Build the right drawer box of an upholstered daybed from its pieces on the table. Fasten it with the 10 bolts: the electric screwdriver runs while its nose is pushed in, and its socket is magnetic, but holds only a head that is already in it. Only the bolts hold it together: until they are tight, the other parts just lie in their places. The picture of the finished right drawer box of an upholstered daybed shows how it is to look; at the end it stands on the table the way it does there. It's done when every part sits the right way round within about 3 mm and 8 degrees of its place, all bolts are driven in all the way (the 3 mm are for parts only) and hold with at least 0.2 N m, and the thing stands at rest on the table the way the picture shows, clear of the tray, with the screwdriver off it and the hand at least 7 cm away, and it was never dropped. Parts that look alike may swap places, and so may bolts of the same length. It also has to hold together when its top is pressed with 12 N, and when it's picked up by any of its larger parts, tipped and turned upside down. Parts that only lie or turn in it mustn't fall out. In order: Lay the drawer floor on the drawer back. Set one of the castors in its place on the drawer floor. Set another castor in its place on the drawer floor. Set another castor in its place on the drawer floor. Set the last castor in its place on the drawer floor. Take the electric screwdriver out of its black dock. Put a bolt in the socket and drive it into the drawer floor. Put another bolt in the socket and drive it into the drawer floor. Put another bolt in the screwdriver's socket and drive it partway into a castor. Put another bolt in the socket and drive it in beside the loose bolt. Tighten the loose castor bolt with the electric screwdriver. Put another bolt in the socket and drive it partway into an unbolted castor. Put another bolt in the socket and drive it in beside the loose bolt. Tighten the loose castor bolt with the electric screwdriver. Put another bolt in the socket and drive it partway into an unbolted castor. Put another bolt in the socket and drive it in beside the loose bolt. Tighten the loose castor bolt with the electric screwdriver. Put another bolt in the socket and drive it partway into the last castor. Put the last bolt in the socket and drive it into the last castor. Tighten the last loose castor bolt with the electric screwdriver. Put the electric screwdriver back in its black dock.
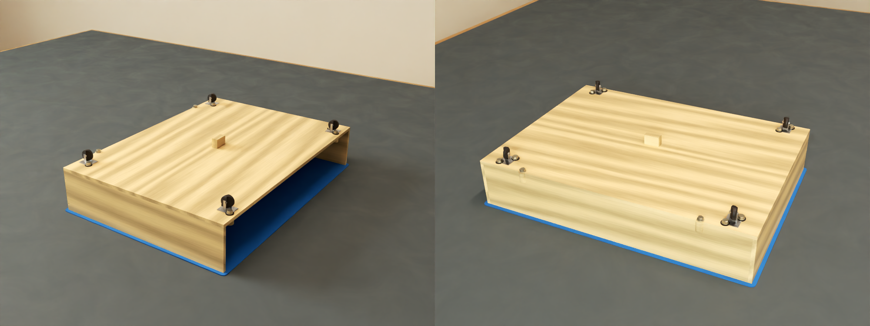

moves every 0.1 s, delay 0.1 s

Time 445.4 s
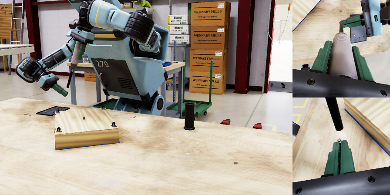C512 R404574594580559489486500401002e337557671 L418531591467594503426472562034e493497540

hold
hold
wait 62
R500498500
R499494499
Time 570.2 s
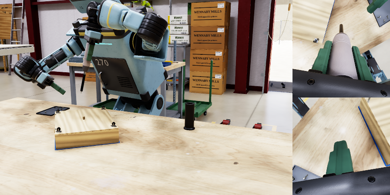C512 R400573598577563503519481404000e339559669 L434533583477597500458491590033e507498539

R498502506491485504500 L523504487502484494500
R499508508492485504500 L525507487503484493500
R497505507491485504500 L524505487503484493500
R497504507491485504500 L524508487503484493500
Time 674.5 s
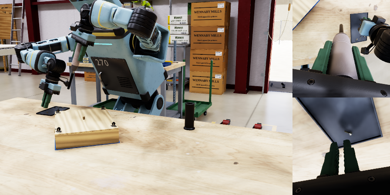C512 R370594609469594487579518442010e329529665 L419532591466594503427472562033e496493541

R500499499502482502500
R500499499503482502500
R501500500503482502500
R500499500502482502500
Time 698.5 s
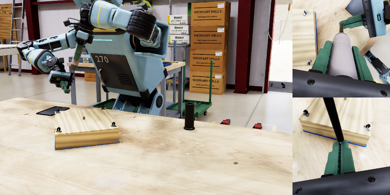C512 R406570593545548425425476439001e324527685 L418532591465594503489492599033e495495540

R500501500
L499500500
hold
hold
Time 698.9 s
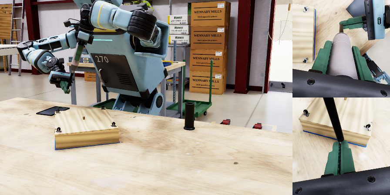C512 R406571593546548425425476439001e324528685 L418532591465594504484490598033e495495540

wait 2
R500500501
R499502501
R499504501
R498506501
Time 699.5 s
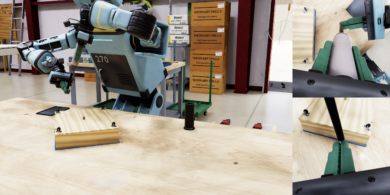C512 R405571593546548425425476439001e324528685 L418532591465594504484490598033e495495540

R497507500
R497508500
R497508500
hold
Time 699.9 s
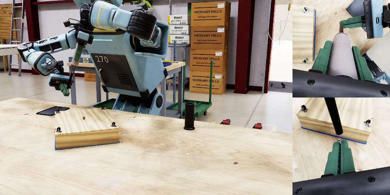C512 R404574593546548425425476439001e325530686 L418532591465594504484490598033e495495540

hold
hold
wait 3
R499501501501500501500
R495503503505501502500
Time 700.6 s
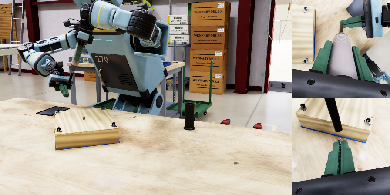C512 R404575593545548425425476439001e325530687 L418532591465594504484490598033e495495540

R491505505509503504500
R487508506513504506500
R484510508516505506500
R482509508517505506500
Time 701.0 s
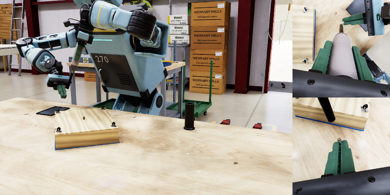C512 R399578596539562432423481439001e324523684 L418532591465594504484490598033e495495540

R482509508517505507500
R483509509517505507500
R483509509516505507500
R483508509516505507500
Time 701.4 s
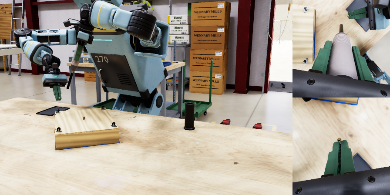C512 R392582599527581447420488441001e324510678 L418532591465594504484490598033e495495540

R484508510517505507500e506484485
R484507510517506507500
R484507511516506507500
R483508511516505507500
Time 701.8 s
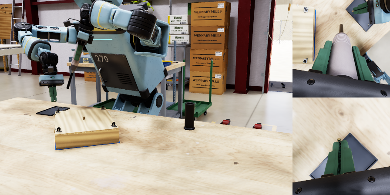C512 R384585604514594468416494446001e326502672 L418532591465594504484490598033e495495540

R482507511516505507500
R483507511516505506500
R484508511516505506500
R485512510516505507500
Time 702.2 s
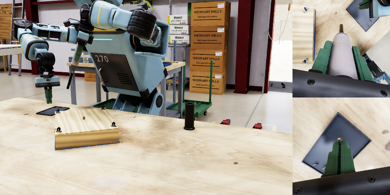C512 R376589609503600491412498452001e329498666 L418532591465594504484490598033e495495540

R487515509513504506500
R493516505507502503500e505505488
R498514501503501501500
R500510499
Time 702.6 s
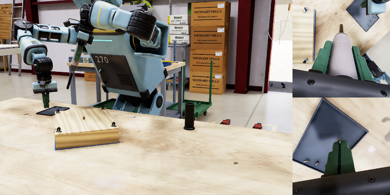C512 R372596612496600507410500456001e332500659 L418532591465594504484490598033e495495540

R501508497
R502510498
R501508498
hold
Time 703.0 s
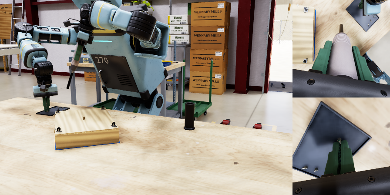C512 R372600611496600508410500456001e333502657 L418532591465594504484490598033e495496540

hold
hold
hold
R500500499500500500514
R500500500500500500508
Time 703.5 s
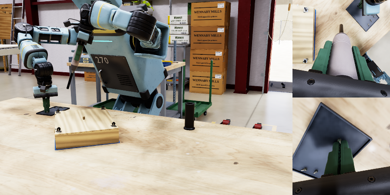C512 R372600611496600507410500456001e333503656 L418532591465594504484490598033e495496540

hold
R500500500
R500499500
R499494502
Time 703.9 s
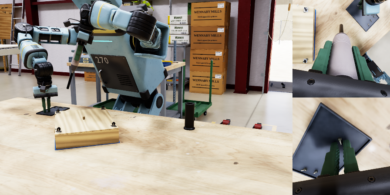C512 R372600610496600507410500456009e333503656 L418532591465594504484490598033e495496540

R499490503
R499489503
R499490503
hold
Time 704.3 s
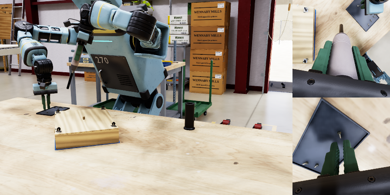C512 R372596612496600507410500456009e332501658 L418532591465594504484490598033e495496540

hold
hold
hold
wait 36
R500495500
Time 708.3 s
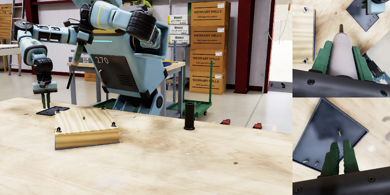C512 R372595612496600508410500456009e332500659 L418532591465594504484490598033e495496540

R500490500
R495481501499503500500
R488473503499507500500
R481473506499512500500e493482523
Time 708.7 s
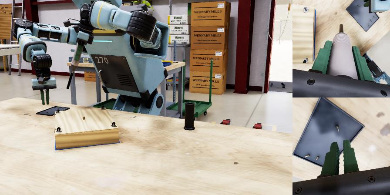C512 R370589612496600507409499459009e331498661 L418532591465594504484490598033e495496540

R475478509499515500500
R472483510498516500500
R471486511498517500500
R471486511498517500500e490506534
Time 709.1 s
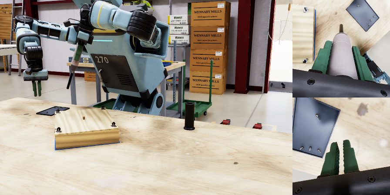C512 R359580616498600505402499481009e327492673 L418532591465594504484490598033e495495540

R472487512499517500500
R472487512499517500500
R472485510498517500500
R472487511498517500500
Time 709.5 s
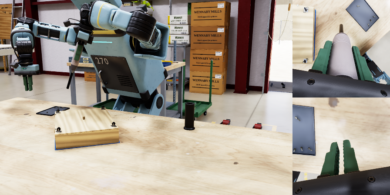C512 R346574621499600502400499508009e324494688 L418532591465593504484490598033e495496540

R471488511498517500500
R476489509499513500500e500498519
R484492506499509500500
R492496503500505500500
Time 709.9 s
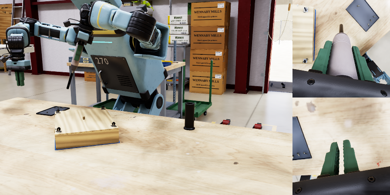C512 R335568625500600500405500530009e323494699 L418532591465594504484490598033e495496540

R497499501500502500500
hold
R500500500
hold
L500499500501498500500
